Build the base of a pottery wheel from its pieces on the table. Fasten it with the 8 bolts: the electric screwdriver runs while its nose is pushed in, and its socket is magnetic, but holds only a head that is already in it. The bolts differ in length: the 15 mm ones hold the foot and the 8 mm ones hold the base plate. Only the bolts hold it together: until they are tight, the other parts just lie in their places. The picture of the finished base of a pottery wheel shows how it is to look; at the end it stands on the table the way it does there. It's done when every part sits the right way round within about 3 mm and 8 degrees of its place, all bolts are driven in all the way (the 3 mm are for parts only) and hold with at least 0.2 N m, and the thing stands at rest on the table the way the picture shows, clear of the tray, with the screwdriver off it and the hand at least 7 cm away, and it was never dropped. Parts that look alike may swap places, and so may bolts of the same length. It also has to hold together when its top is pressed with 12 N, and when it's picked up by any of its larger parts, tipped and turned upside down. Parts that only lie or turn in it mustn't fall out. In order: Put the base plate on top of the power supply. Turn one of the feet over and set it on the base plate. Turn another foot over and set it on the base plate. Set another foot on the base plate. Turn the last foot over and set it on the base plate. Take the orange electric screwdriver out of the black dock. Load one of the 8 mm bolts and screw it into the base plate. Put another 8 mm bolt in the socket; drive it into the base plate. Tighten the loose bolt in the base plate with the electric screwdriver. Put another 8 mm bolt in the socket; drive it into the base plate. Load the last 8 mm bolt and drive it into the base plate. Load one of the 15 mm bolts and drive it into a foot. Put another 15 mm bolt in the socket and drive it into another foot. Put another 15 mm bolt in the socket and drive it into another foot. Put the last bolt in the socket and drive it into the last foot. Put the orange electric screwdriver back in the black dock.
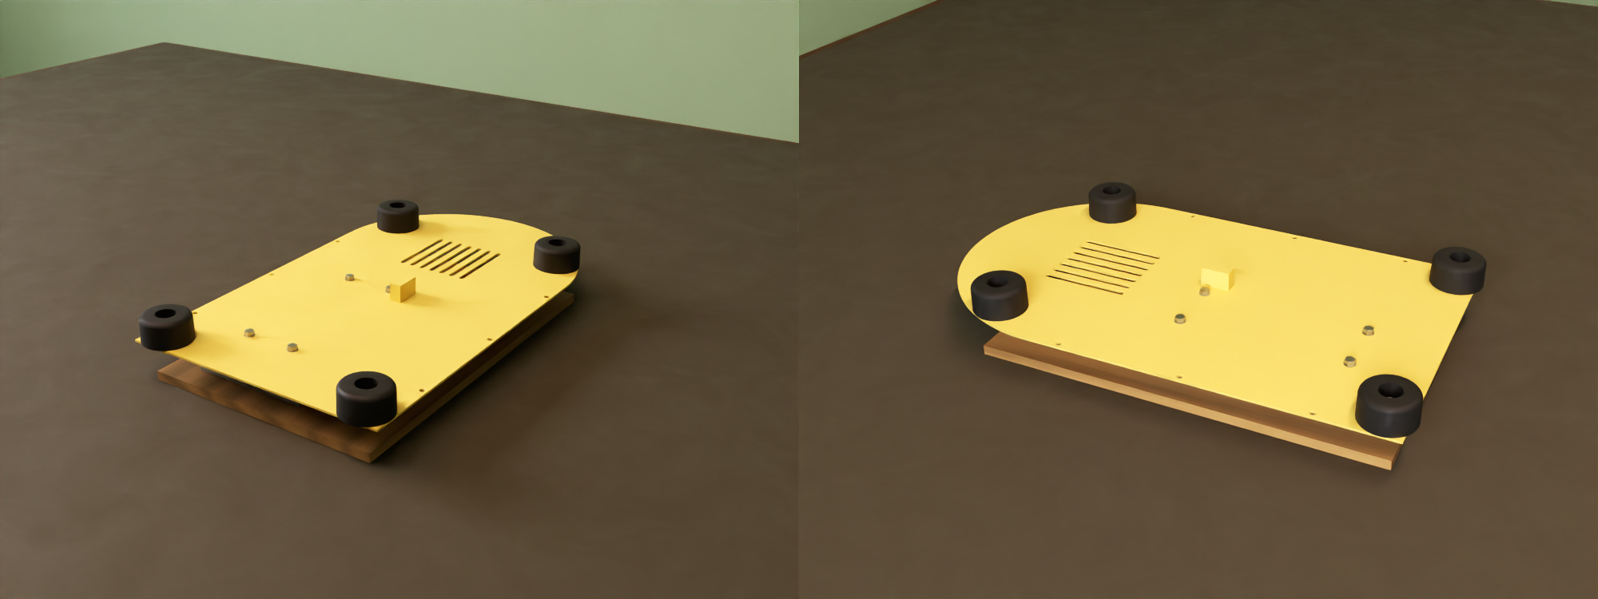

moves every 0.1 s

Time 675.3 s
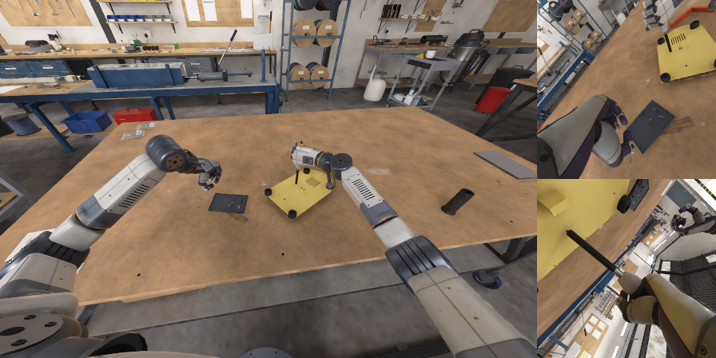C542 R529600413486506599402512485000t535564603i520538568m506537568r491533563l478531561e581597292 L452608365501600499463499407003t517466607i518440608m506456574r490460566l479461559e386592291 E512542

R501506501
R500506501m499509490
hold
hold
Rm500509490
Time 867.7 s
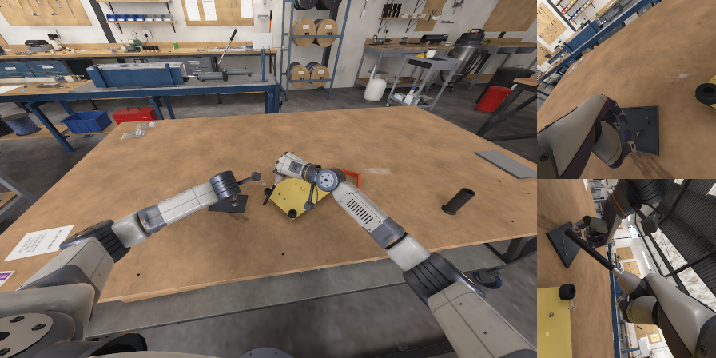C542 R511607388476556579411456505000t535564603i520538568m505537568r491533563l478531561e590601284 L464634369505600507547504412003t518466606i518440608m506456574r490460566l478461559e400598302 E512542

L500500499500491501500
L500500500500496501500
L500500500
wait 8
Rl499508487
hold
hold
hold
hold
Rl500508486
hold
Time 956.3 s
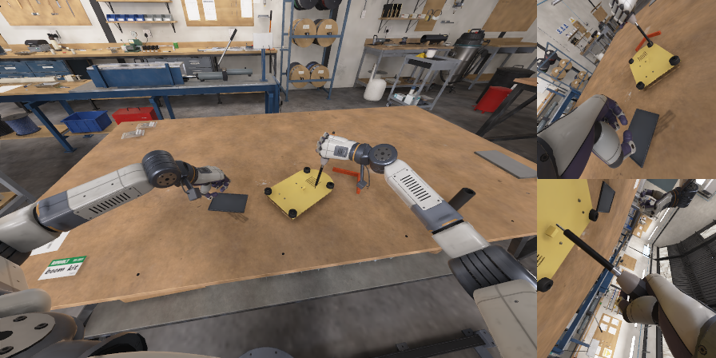C542 R553587402486520597401495486000t535564603i521538567m505537567r491533563l478531561e606588282 L456611359501599512434510426003t518466606i518440608m506456574r490460566l478461559e373574285 E512542

R539494521510499491500 L488489516490474499500
R532497516510499492500 L489491514491477499500
R523502510509499493500i501509491 L491493511493482499500
R514507505506500494500 L493494508495487500500
R507509502504500496500r499511490 L496496504497492500500
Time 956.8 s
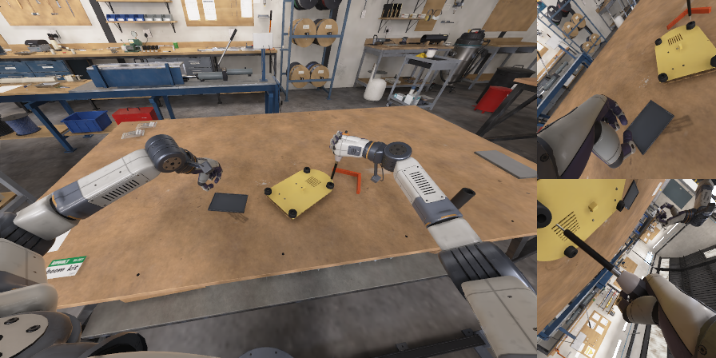C542 R565588408486507599402510485000t535564603i520538568m505537567r491533563l478531561e602589285 L452608364500600499461500408003t518466606i518440608m506456574r490460566l478461559e378576291 E512542

R502509500i500509490
R500507499 L500500500
R500503500
hold
R500499500
hold
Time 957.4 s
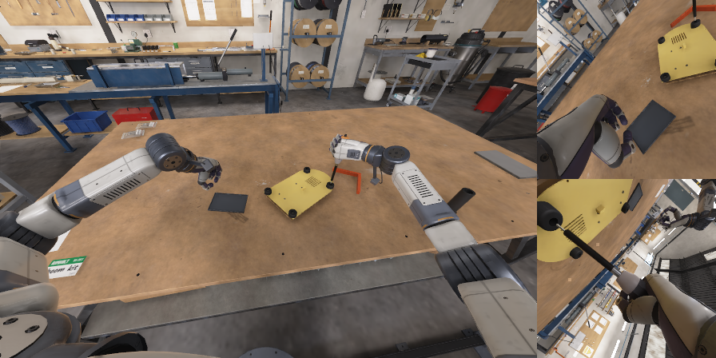C542 R566590408486506599402510485000t535564603i520538568m505537567r491533563l478531561e601591285 L451608365500600499463499407003t518466606i518440608m506456574r490460566l478461559e378577292 E512542

hold
hold
Ri501509490
Rm500509490r498510490
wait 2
R500500500
R500502499
R499504499500500499500m500509491
R499506500e500500499
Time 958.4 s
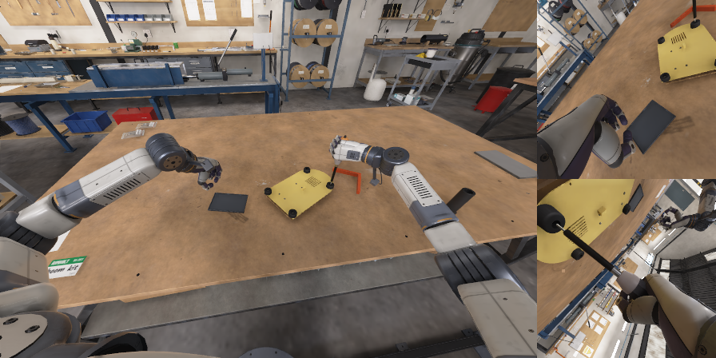C542 R565591408486506599402511485000t535564603i520538568m506537567r490533563l478531561e601591284 L451608365500600499463499407003t518466606i518440608m506456574r490460566l478461559e378577292 E512542

R499507500
R499507500
R500507500
R500504500
R500503499
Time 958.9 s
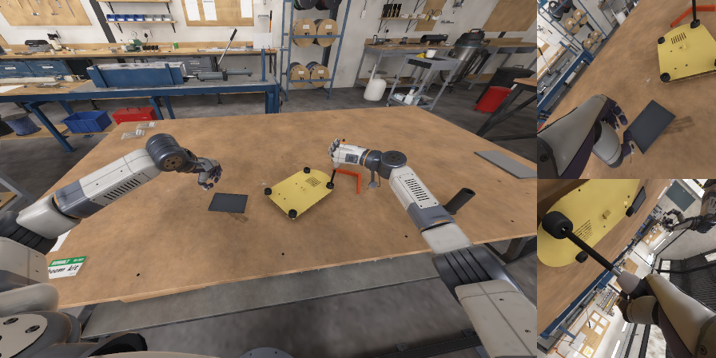C542 R565595408486506599402511485000t535564603i520538568m506537567r490533563l478531561e600592284 L451608365500600499463499407003t518466606i518440608m506456574r490460566l478461559e378577292 E512542

hold
Rr499511490
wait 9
Rr499510489
hold
hold
hold
R500501500
R500502500
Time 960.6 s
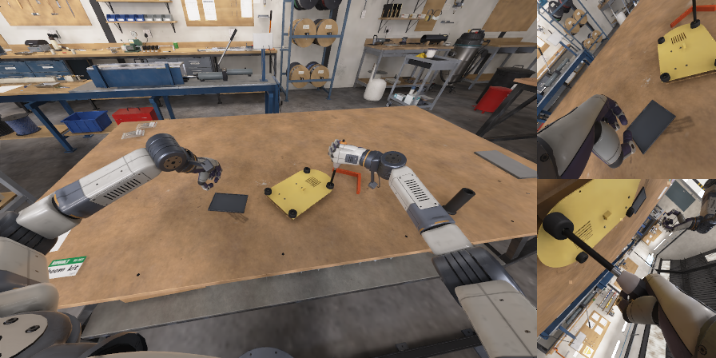C542 R565595408486506599402511485000t535564603i520538568m506537567r491533563l478531561e600593284 L451608365500600499463499407003t518466606i518440608m506456574r490460566l478461559e378577292 E512542

R500502500
R500501500
R500501500
R500502500i502509490m499509491
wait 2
R500503500l500508487
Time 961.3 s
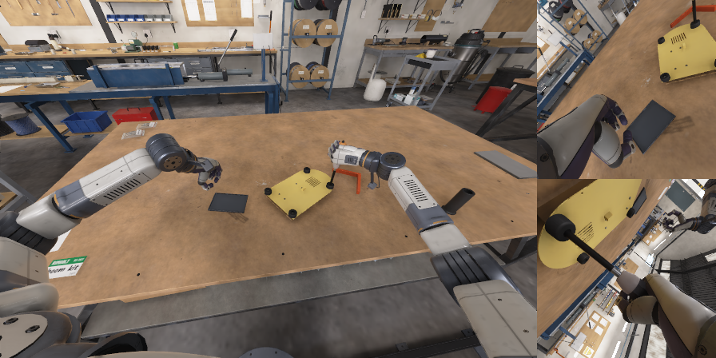C542 R565596408486506599402511485000t535564603i520538568m505537567r491533563l478531561e600593284 L452608365500600499463499407003t518466606i518440608m506456574r490460566l478461559e378577292 E512542

Ri501509490
hold
Rm500509491
Rr499511490
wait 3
Ri500509490
hold
hold
R500502501
R499501503
hold
R499501500r498510490
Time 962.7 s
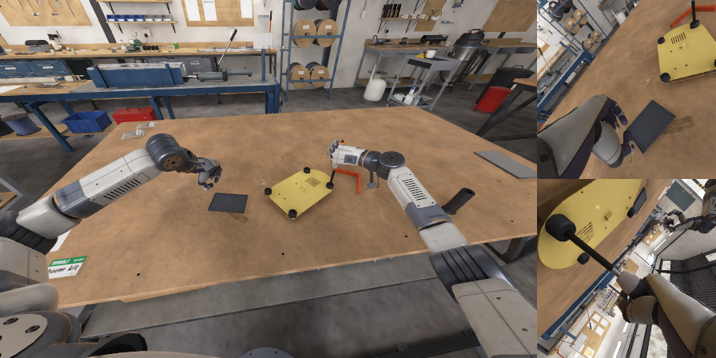C542 R565596409486507599402511485000t535564603i520538568m505537567r491533563l478531561e599592285 L451608365500600499463499407003t518466606i518440608m506456574r490460566l478461559e378577292 E512542

R501500498
R502500500
R502500502i501509489
R498500502
R498500500
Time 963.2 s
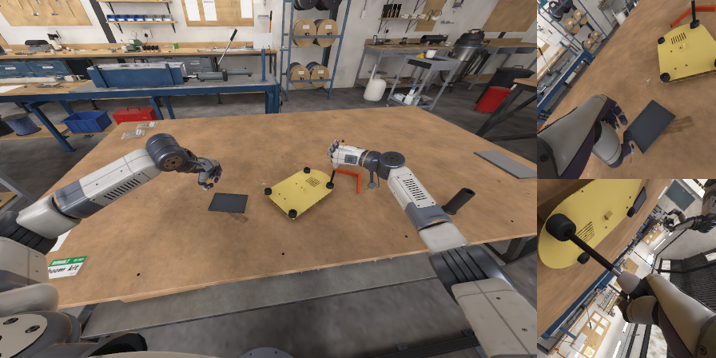C542 R565596409486507599402511485000t535564603i520538567m505537567r490533563l478531561e599592285 L452608365500600499463499407003t518466606i518440608m506456574r490460566l478461559e378577292 E512542

R500500498
R502500498m500509491
R501500500
R500500501r499510490
hold
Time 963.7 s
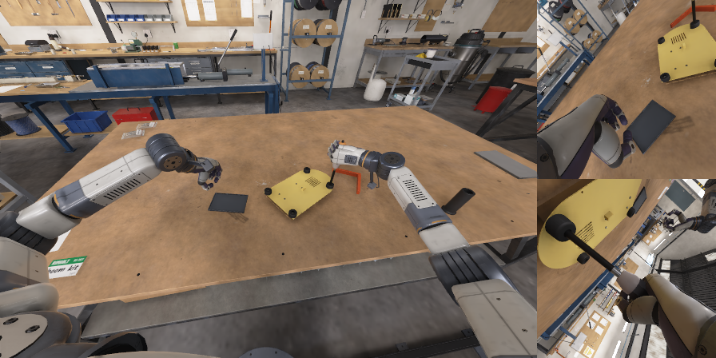C542 R565596409486507599402511485000t535564603i520538567m505537567r491533563l478531561e599593285 L452608365500600499463499407003t518466606i518440608m506456574r490460566l478461559e378577292 E512542

R500500501
hold
hold
Ri502509490
hold
R500500500
Ri501509490
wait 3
R500498500
R499496499
R499496500
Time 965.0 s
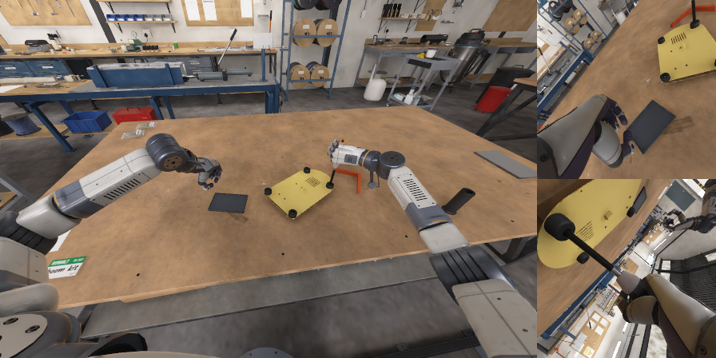C542 R565596408486506599402511485000t535564603i520538567m506537567r491533563l478531561e599593285 L451608365500600499463499407003t518466606i518440608m506456574r490460566l478461559e378577292 E512542

hold
R500499501r499510489
hold
R500501501i500509490
R500501500
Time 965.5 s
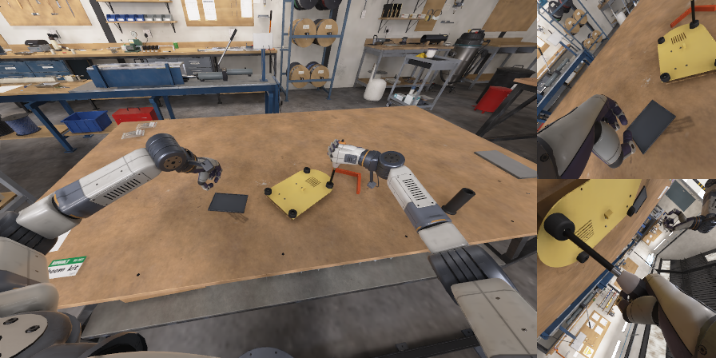C542 R565596409486506599402511485000t535564603i520538567m506537567r491533563l478531561e599593285 L451608365500600499463499407003t518466606i518440608m506456574r490460566l478461559e378577292 E512542

R500501500
R500501500
hold
Ri501509490
Rr499511490
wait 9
R500501499
R500501497
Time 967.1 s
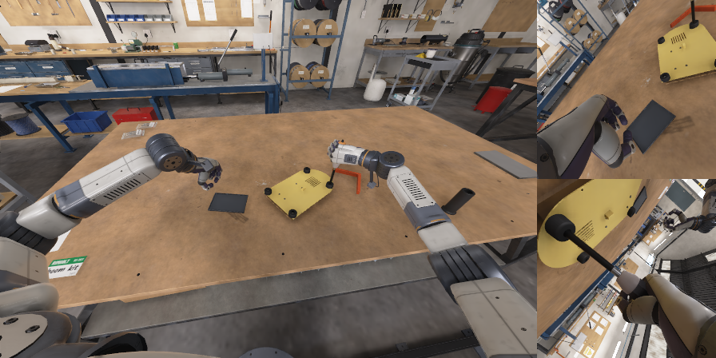C542 R565596409486507599402511485000t535564603i520538567m506537567r491533563l478531561e599592285 L452608365500600499463499407003t518466606i518440608m506456574r490460566l478461559e378577292 E512542

R501501498
R502501502
R500500503
R497500501
R498500499
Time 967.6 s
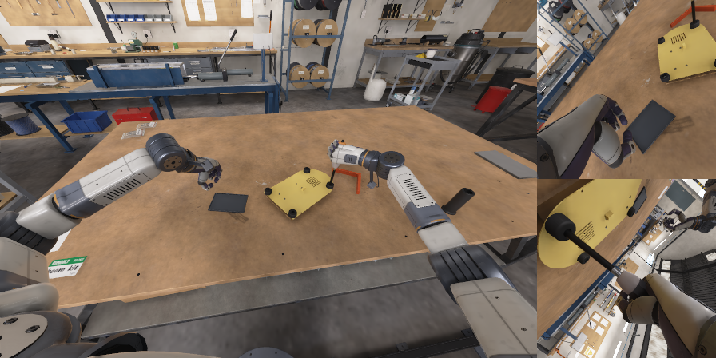C542 R565596409486507599402511485000t535564603i520538567m506537567r491533563l478531561e599592285 L452608365500600499463499407003t518466606i518440608m506456574r490460566l478461559e378577292 E512542

R502500498e504499497
R503500500
R500500503
hold
R499500500
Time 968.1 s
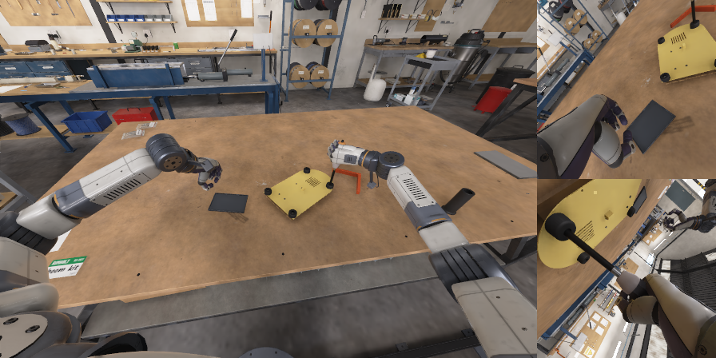C542 R565596409486507599402511485000t535564603i520538567m506537567r491533563l478531561e599592285 L451608365500600499463499407003t518466606i518440608m506456574r490460566l478461559e378577292 E512542

Ri502509491
R500499499
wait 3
Ri501509490l501508486
hold
Rr498510490
hold
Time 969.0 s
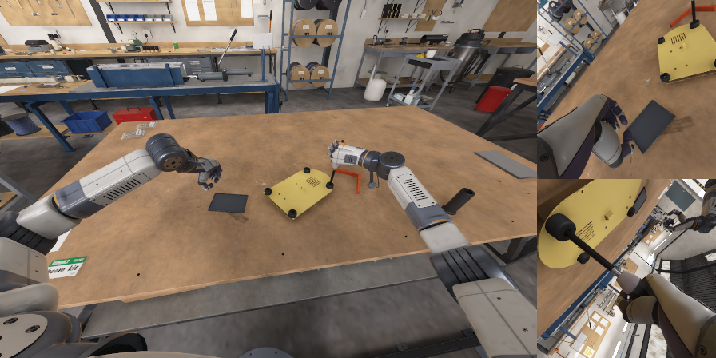C542 R565596409486507599402511485000t535564603i520538567m506537567r491533563l479531561e599592285 L451608365500600499463499407003t518466606i518440608m506456574r490460566l478461559e378577292 E512542

Ri500509490
hold
Rm499509491
hold
R500501500l500508487
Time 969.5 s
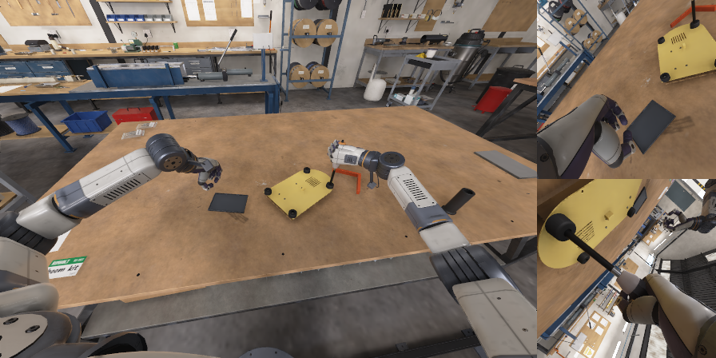C542 R565596409486507599402511485000t535564603i520538568m505537567r490533563l478531561e599592285 L451608365500600499463499407003t518466606i518440608m506456574r490460566l478461559e378577292 E512542

R500502500
R501504501
R501505501m500509491
R501507501
R501507501i501509490
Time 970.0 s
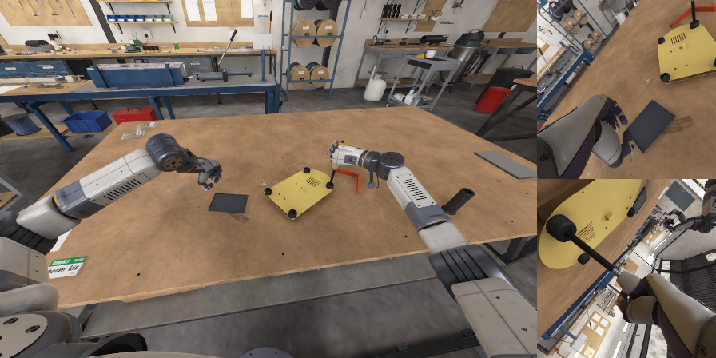C542 R565597409486507599402511485000t535564603i520538568m505537567r490533563l478531561e599592285 L452608365500600499463499407003t518466606i518440608m506456574r490460566l478461559e378577292 E512542

R501507501
hold
hold
Rr499510489
R501504500
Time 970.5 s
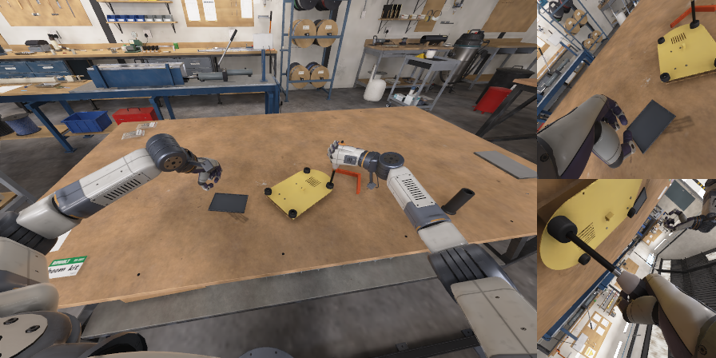C542 R565597409486508599402511485000t535564603i520538568m505537567r490533563l478531561e599592286 L452608365500600499463499407003t518466606i518440608m506456574r490460566l478461559e378577292 E512542

R501501500
R500500499
R500500499
hold
Rm500509491
